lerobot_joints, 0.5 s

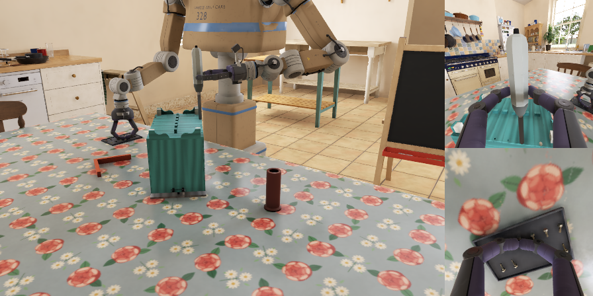R joints 13 -1 0 67 5 -80 24, 374 -281 1, 0 0 -100, 88 -47 0, 0, tips 0 -8 129, 0 7 130. L joints -15 38 -5 117 -20 4 124, 419 216 323, 78 -62 -7, -63 -78 0, 23, tips 0 21 145, 0 -19 146. Torso joints 636. Base. Camera 1268 1015 494, -72 -61 -33, -64 77 -1
{"right_j1.pos": 13.0, "right_j2.pos": -0.8, "right_j3.pos": 0.2, "right_j4.pos": 67.0, "right_j5.pos": 4.7, "right_j6.pos": -79.7, "right_j7.pos": 23.6, "right_grip.pos": 0, "right_thumb_x.pos": 0.0, "right_thumb_y.pos": -7.5, "right_thumb_z.pos": 129.3, "right_index_x.pos": 0.0, "right_index_y.pos": 6.8, "right_index_z.pos": 129.9, "left_j1.pos": -15.4, "left_j2.pos": 38.0, "left_j3.pos": -4.8, "left_j4.pos": 117.3, "left_j5.pos": -20.0, "left_j6.pos": 4.2, "left_j7.pos": 123.7, "left_grip.pos": 18, "left_thumb_x.pos": 0.0, "left_thumb_y.pos": 20.8, "left_thumb_z.pos": 145.3, "left_index_x.pos": 0.0, "left_index_y.pos": -18.9, "left_index_z.pos": 145.7, "t1.pos": 635.8, "forward.pos": 0.0, "left.pos": 0.0, "turn_left.pos": 0.0}

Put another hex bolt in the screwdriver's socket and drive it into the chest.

{"right_j1.pos": 12.7, "right_j2.pos": -0.8, "right_j3.pos": 0.0, "right_j4.pos": 68.1, "right_j5.pos": 4.8, "right_j6.pos": -80.6, "right_j7.pos": 23.6, "right_grip.pos": 0, "right_thumb_x.pos": 0.0, "right_thumb_y.pos": -3.5, "right_thumb_z.pos": 126.9, "right_index_x.pos": 0.0, "right_index_y.pos": -0.2, "right_index_z.pos": 126.5, "left_j1.pos": -15.6, "left_j2.pos": 38.0, "left_j3.pos": -5.0, "left_j4.pos": 117.0, "left_j5.pos": -20.2, "left_j6.pos": 4.1, "left_j7.pos": 123.6, "left_grip.pos": 7, "left_thumb_x.pos": 0.0, "left_thumb_y.pos": -6.3, "left_thumb_z.pos": 133.2, "left_index_x.pos": 0.0, "left_index_y.pos": 19.2, "left_index_z.pos": 124.6, "t1.pos": 635.5, "forward.pos": 0.0, "left.pos": 0.0, "turn_left.pos": 0.0}
